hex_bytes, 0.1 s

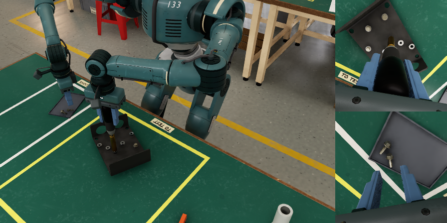R -400 806 1010, 0 100 0, -44 0 90, 30. L -194 695 768, 0 100 1, -95 0 32, 36. Base. Camera 867, -1 65 76, 100 1 0

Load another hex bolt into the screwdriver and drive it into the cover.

800800800800800800BA2800800800800800800FFF800800800
